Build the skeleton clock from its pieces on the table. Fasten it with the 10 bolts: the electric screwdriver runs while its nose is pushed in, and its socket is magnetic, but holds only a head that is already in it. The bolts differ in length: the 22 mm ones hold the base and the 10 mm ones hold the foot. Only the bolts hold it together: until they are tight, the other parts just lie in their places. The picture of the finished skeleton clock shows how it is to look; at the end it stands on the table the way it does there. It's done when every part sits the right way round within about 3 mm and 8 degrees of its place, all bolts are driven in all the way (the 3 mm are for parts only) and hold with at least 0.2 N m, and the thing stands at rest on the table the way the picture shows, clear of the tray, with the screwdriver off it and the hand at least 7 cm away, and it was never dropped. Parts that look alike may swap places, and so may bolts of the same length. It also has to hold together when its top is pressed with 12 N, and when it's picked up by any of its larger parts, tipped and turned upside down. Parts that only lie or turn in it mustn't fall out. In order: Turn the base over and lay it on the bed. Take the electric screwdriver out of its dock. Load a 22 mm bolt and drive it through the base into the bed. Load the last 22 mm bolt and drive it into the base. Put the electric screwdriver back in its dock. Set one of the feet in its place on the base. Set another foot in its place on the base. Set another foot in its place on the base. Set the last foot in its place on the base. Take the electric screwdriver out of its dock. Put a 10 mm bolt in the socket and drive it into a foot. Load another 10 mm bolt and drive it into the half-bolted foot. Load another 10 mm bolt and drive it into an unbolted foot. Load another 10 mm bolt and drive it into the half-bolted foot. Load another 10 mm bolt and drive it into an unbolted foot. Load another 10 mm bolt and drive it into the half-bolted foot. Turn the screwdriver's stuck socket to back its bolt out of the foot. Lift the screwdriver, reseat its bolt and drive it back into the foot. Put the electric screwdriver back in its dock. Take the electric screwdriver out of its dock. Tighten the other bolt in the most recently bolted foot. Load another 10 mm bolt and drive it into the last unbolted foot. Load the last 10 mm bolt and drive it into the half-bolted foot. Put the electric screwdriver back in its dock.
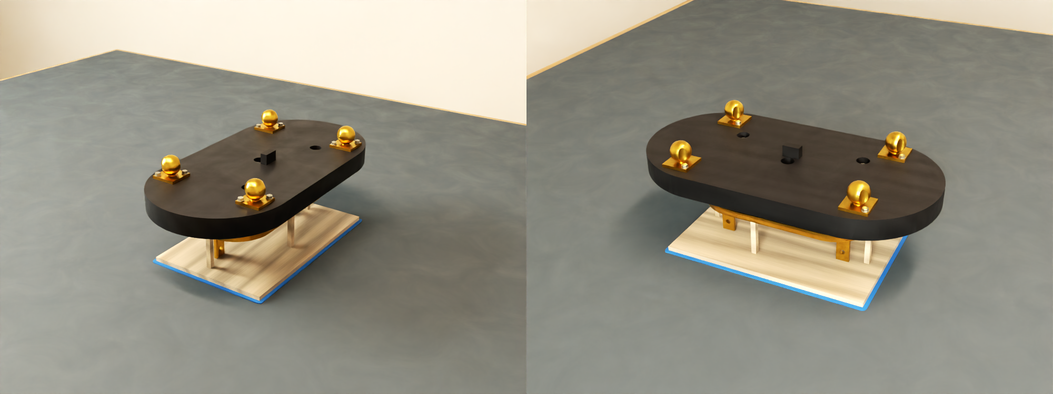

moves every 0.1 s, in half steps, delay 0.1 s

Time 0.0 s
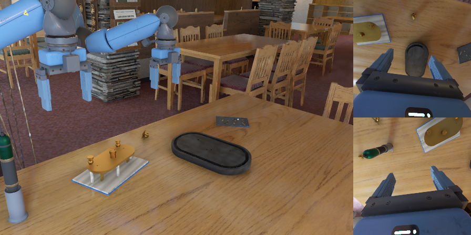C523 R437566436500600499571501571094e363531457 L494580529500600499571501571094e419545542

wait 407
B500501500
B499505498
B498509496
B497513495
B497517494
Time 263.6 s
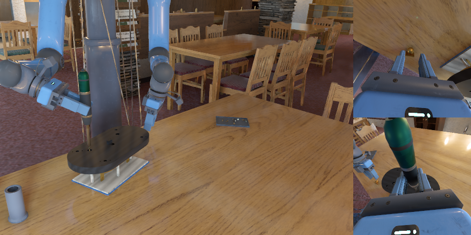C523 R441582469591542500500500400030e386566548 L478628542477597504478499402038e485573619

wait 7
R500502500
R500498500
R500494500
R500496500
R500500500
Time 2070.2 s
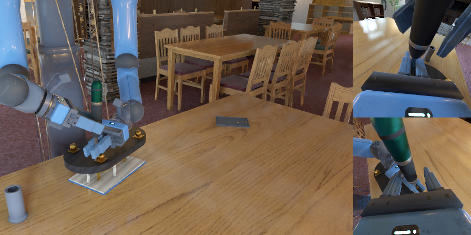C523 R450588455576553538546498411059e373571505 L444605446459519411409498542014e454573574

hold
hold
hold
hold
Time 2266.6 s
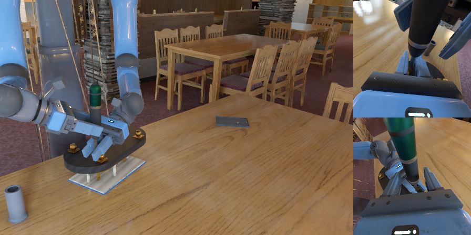C523 R449587452578545543545508411059e374569500 L444607446458536417410491542022e454572572

hold
hold
hold
hold
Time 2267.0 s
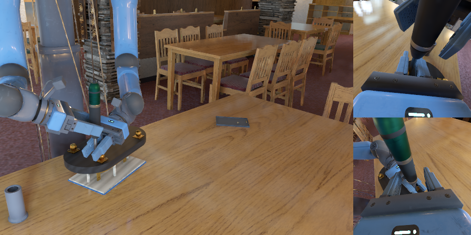C523 R449587452578545543545508411059e374569500 L444607446458536417410491542022e454572572

hold
hold
hold
hold
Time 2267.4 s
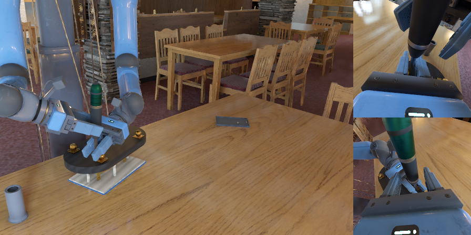C523 R449587452578545543545508411059e374569500 L444607446458536417410491542022e454572572

hold
hold
hold
hold
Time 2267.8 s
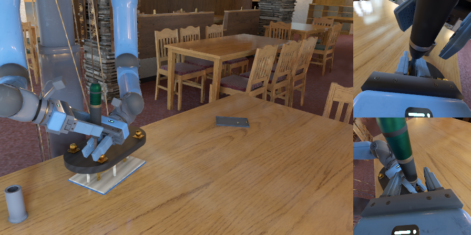C523 R449587452578545543545508411059e374569500 L444607446458536417410491542022e454572572

hold
hold
hold
hold
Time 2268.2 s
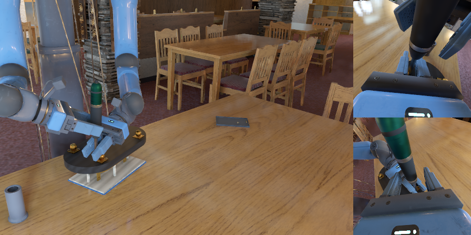C523 R449587452578545543545508411059e374569500 L444607446458536417410491542022e454572572

hold
hold
hold
hold
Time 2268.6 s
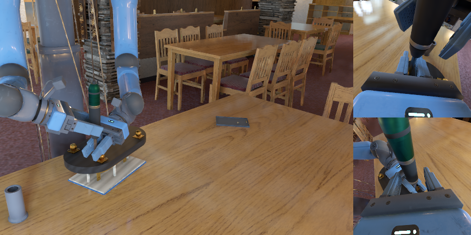C523 R449587452578545543545508411059e374569500 L444607446458536417410491542022e454572572

hold
hold
hold
hold
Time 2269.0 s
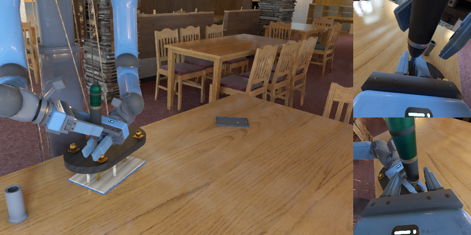C523 R449587452578545543545508411059e374569500 L444607446458536417410491542022e454572572

hold
hold
hold
hold
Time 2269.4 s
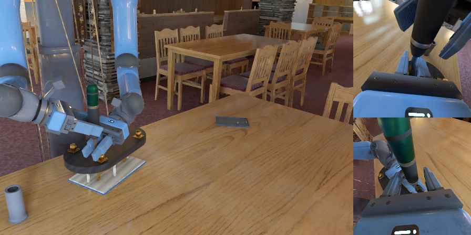C523 R449587452578545543545508411059e374569500 L444607446458536417410491542022e454572572

hold
hold
hold
hold
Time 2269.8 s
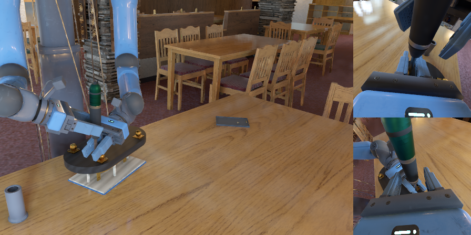C523 R449587452578545543545508411059e374569500 L444607446458536417410491542022e454572572

hold
hold
hold
hold
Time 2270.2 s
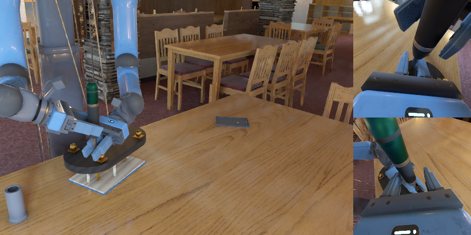C523 R449587452578545543545508411059e374569500 L444607446458536417410491542022e454572572

hold
L500500500500502502500
R500500502498500502500 L496500501498514502500
R503500504497500505500 L492498503498526502500
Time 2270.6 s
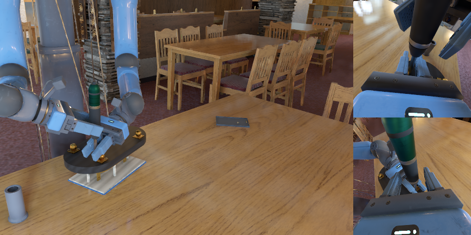C523 R449587452578545543545508411059e374569500 L444607446457535417410490542022e454572572

R503500504495498505500 L493498505496532503500
R503500504495500505500 L495498505497532505500
R503502504497500505500 L495498505497532505500
R501502504496500503500 L495498505496532503500
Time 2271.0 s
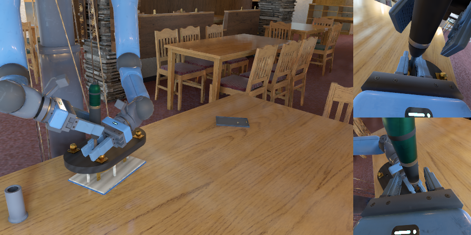C523 R450587453576549542545506411059e374569501 L442607447439532427421490561022e457571565

L493498505498532502500
R500500500 L495498505498532502500
L495498507496532503500
L495498509496532503500
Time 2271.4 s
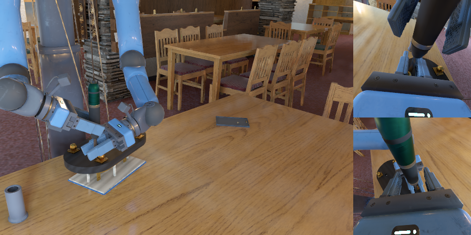C523 R450588453576550541545505411059e374570502 L441606448423529443439490578022e462566554

L495498509496532503500
L495498507498530502500
L497498505500518500500
hold
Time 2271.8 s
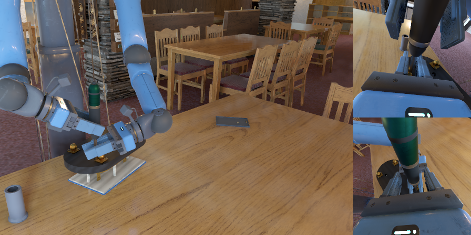C523 R450588453576550541545505411059e374570502 L440606450411526462459492591022e468558540

L500500502500500500500
hold
hold
hold
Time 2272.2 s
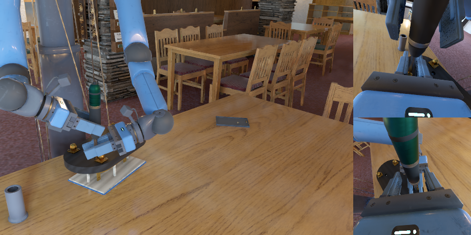C523 R450588453576550541545505411059e374570502 L440606450410526464461492592022e468557539

hold
hold
hold
hold
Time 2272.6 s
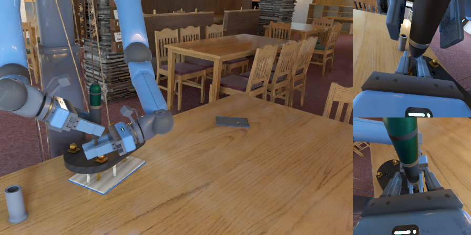C523 R450588453576550541545505411059e374570502 L440606450410526464461492592022e468557539

hold
hold
hold
hold
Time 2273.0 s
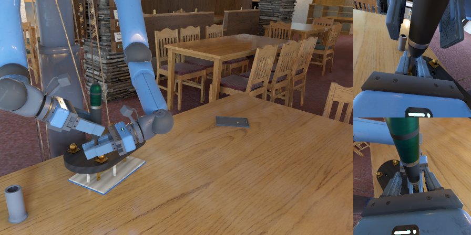C523 R450588453576550541545505411059e374570502 L440606450410526464461492592022e468557539

hold
hold
hold
hold
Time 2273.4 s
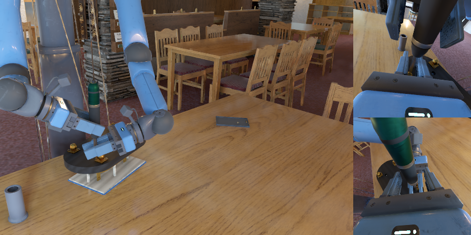C523 R450588453576550541545505411059e374570502 L440606450410526464461492592022e468557539

hold
hold
hold
hold
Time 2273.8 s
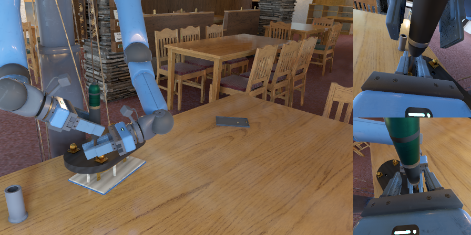C523 R450588453576550541545505411059e374570502 L440606450410526464461492592022e468557539

hold
hold
hold
hold
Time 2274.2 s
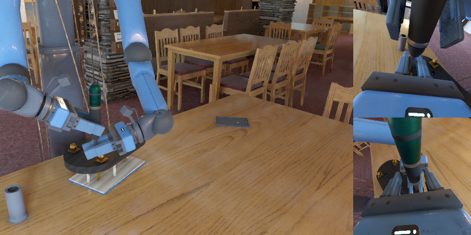C523 R450588453576550541545505411059e374570502 L440606450410526464461492592022e468557539

hold
hold
hold
hold
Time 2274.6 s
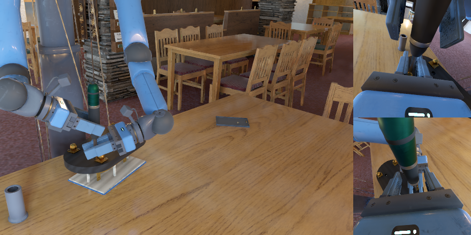C523 R450588453576550541545505411059e374570502 L440606450410526464461492592022e468557539

hold
hold
hold
hold
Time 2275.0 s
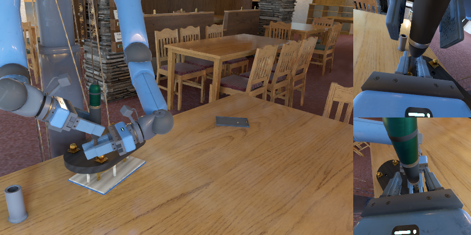C523 R450588453576550541545505411059e374570502 L440606450410526464461492592022e468557539

hold
hold
hold
hold
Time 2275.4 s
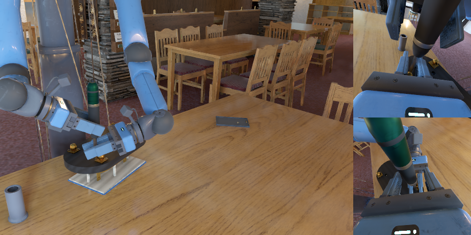C523 R450588453576550541545505411059e374570502 L440606450410526464461492592022e468557539

hold
hold
hold
hold
